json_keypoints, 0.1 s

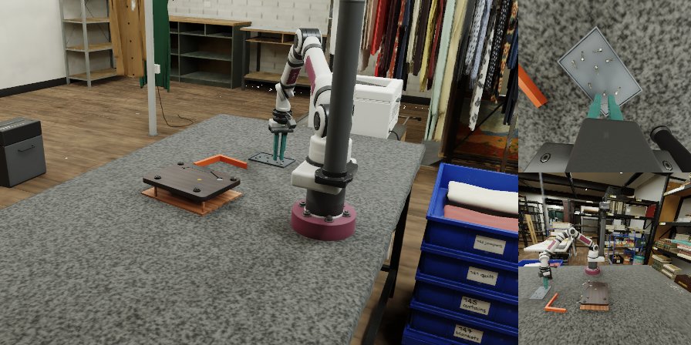R 284 -394 29, 6 -6 -100, -77 -64 0, 12. Camera -286 1144 587, 36 -86 -36, -92 -40 4
{"arm": {"points": [277.5, -386.8, 148.5, 296.7, -384.0, 29.0, 271.8, -404.5, 28.9]}}

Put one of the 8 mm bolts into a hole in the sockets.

{"arm": {"points": [277.0, -385.4, 146.4, 296.1, -382.9, 26.9, 271.2, -403.3, 26.8]}}
